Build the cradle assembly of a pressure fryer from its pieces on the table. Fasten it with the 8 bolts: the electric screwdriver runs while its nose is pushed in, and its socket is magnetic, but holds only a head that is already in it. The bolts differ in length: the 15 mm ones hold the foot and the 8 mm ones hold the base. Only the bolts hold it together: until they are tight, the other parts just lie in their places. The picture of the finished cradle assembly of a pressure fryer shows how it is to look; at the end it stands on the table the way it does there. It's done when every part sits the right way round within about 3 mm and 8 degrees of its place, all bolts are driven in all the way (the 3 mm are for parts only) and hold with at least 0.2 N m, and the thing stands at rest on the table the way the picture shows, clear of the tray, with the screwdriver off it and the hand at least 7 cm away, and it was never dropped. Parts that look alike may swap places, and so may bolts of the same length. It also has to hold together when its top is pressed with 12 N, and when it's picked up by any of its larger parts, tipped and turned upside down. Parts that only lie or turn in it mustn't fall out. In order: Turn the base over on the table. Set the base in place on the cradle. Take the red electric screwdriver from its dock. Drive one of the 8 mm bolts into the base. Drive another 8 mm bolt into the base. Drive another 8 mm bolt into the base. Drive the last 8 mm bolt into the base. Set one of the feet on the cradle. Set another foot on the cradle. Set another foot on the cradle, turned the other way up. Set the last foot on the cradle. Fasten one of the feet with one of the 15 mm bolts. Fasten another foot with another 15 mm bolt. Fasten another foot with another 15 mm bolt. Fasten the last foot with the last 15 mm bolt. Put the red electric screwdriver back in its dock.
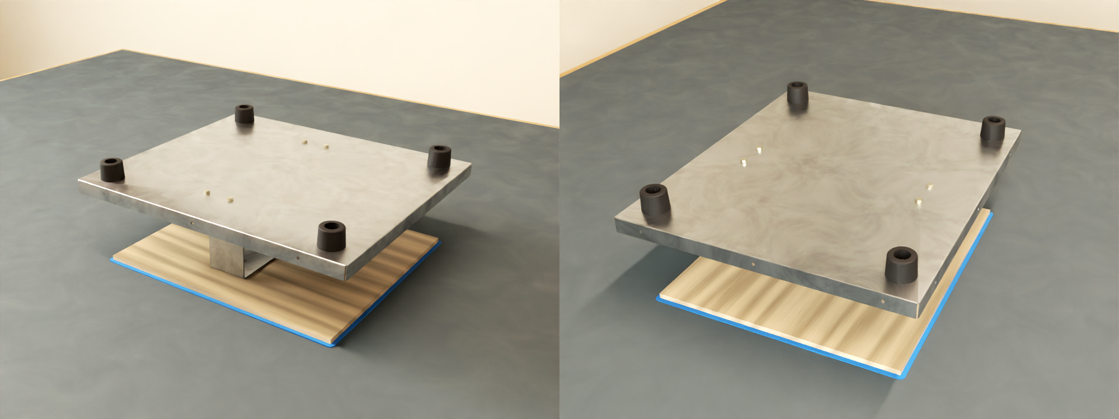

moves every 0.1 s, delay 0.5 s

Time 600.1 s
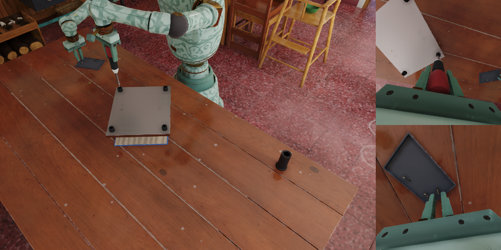C548 R339738597500600499429500429015e381670655 L416674504499600500424499565037e487632498

hold
hold
hold
hold
hold
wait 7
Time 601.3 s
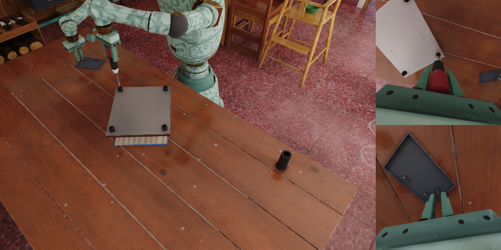C548 R339738597500600499429500429015e381670655 L416674504499600500424499565037e487632498

hold
hold
hold
hold
hold
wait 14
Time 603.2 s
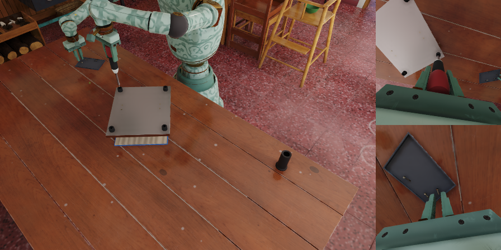C548 R339738597500600499429500429015e381670655 L416674504499600500424499565037e487632498

hold
hold
hold
hold
hold
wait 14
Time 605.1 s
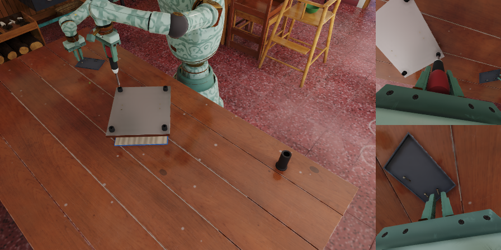C548 R339738597500600499429500429015e381670655 L416674504499600500424499565037e487632498

hold
hold
hold
hold
hold
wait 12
